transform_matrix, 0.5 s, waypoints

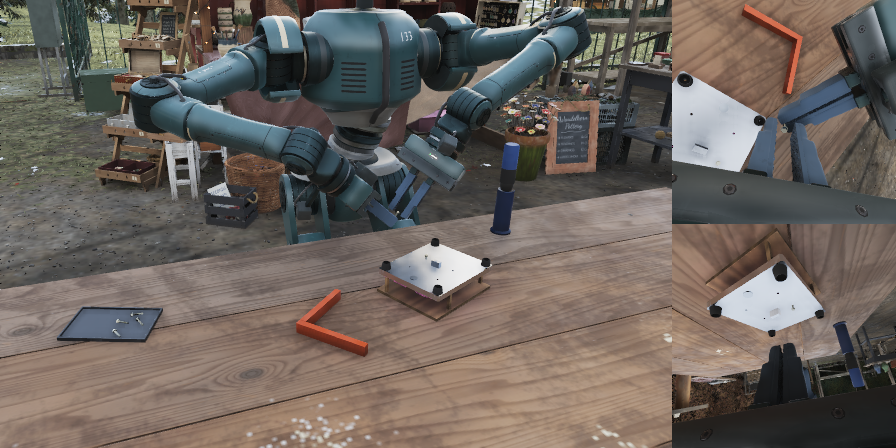R 441 -118 161, 0 74 -67, -100 -1 -1, 2. L 440 -93 177, 0 -58 -82, -70 -58 41, 16. Base. Camera 1269 -522 557, -86 31 -41, 34 94 0
right matrix: 0.009 -1.000 -0.002 0.441 -0.667 -0.008 0.745 -0.118 -0.745 -0.005 -0.667 0.161; gripper: 0.002
left matrix: 0.711 -0.703 -0.003 0.440 -0.575 -0.579 -0.578 -0.093 0.405 0.413 -0.816 0.177; gripper: 0.016
base: 0.000 0.000 0.000

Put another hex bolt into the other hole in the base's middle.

right matrix: 0.009 -1.000 -0.003 0.441 -0.668 -0.008 0.744 -0.118 -0.744 -0.005 -0.668 0.160; gripper: 0.000
left matrix: 0.712 -0.703 -0.002 0.441 -0.574 -0.580 -0.578 -0.092 0.405 0.413 -0.816 0.176; gripper: 0.000
